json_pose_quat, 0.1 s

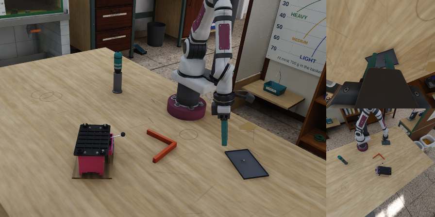R 156 312 87, -6 20 -98, -83 -55 -6, 24. Camera 973 785 699, -63 -60 -49, -72 68 9
{"arm": {"position": [0.156, 0.312, 0.087], "rotation": [0.074, -0.877, 0.470, 0.072], "gripper": 0.024}}

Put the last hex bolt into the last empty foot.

{"arm": {"position": [0.127, 0.342, 0.074], "rotation": [0.042, -0.890, 0.452, 0.042]}}
